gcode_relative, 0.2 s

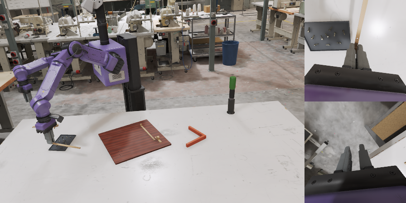R 614 -121 847, -1 0 -100, -58 82 0, 22. L 530 483 835, 0 0 -100, 71 70 0, 8. Base. Camera 484 1753 1562, -35 -83 -43, -90 42 -7

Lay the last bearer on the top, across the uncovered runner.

T1 G91 G1 X0.6 Y5.5 Z0.3 A0.2 B-0.1 C0.3 S21.7
T2 G91 G1 X-4.4 Y5.1 Z0.2 A0.0 B0.0 C0.3 S0.0
M100 (base) 0.0 0.0 7.1
